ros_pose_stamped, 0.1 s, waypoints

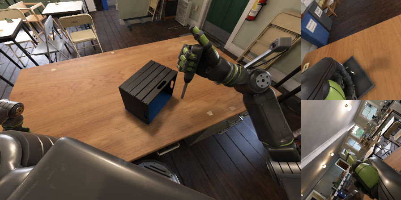R 346 40 425, -70 68 19, 71 70 10, 0, tips 66 95 80, 22 45 81, 5 40 76, -11 38 73, -29 49 76. L 41 692 0, 7 -2 -100, 93 -36 8, 0, tips 18 -39 106, 19 -52 108, 7 -44 67, -10 -42 60, -21 -40 54. Base. Camera 89 28 590, 56 20 -80, 35 -94 0
right_pose: {position: {x: 0.3465, y: 0.0403, z: 0.4245}, orientation: {x: -0.207, y: -0.600, z: -0.328, w: 0.700}}
right_gripper: {position: 0.0000}
right_thumb: {thumb_x: 0.0660, thumb_y: 0.0947, thumb_z: 0.0796}
right_index: {index_x: 0.0217, index_y: 0.0447, index_z: 0.0812}
right_middle: {middle_x: 0.0050, middle_y: 0.0399, middle_z: 0.0758}
right_ring: {ring_x: -0.0111, ring_y: 0.0379, ring_z: 0.0726}
right_little: {little_x: -0.0291, little_y: 0.0487, little_z: 0.0756}
left_pose: {position: {x: 0.0409, y: 0.6923, z: 0.0002}, orientation: {x: 0.824, y: 0.565, z: 0.024, w: 0.031}}
left_gripper: {position: 0.0000}
left_thumb: {thumb_x: 0.0176, thumb_y: -0.0393, thumb_z: 0.1063}
left_index: {index_x: 0.0191, index_y: -0.0523, index_z: 0.1076}
left_middle: {middle_x: 0.0068, middle_y: -0.0435, middle_z: 0.0671}
left_ring: {ring_x: -0.0097, ring_y: -0.0418, ring_z: 0.0600}
left_little: {little_x: -0.0215, little_y: -0.0401, little_z: 0.0542}
base: {forward: 0.0000, left: 0.0000, turn_left: 0.000}

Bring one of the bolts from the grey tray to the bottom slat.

right_pose: {position: {x: 0.3465, y: 0.0401, z: 0.4243}, orientation: {x: -0.211, y: -0.601, z: -0.326, w: 0.699}}
right_gripper: {position: 0.0001}
right_thumb: {thumb_x: 0.0639, thumb_y: 0.0955, thumb_z: 0.0802}
right_index: {index_x: 0.0217, index_y: 0.0442, index_z: 0.0777}
right_middle: {middle_x: 0.0050, middle_y: 0.0408, middle_z: 0.0718}
right_ring: {ring_x: -0.0112, ring_y: 0.0391, ring_z: 0.0699}
right_little: {little_x: -0.0290, little_y: 0.0483, little_z: 0.0741}
left_pose: {position: {x: 0.0405, y: 0.6925, z: 0.0193}, orientation: {x: 0.824, y: 0.565, z: 0.024, w: 0.031}}
left_thumb: {thumb_x: 0.0173, thumb_y: -0.0424, thumb_z: 0.1050}
left_index: {index_x: 0.0191, index_y: -0.0498, index_z: 0.1063}
left_middle: {middle_x: 0.0068, middle_y: -0.0435, middle_z: 0.0670}
left_ring: {ring_x: -0.0098, ring_y: -0.0407, ring_z: 0.0608}
left_little: {little_x: -0.0214, little_y: -0.0401, little_z: 0.0541}
base: {forward: 0.0000, left: 0.0001, turn_left: 0.000}
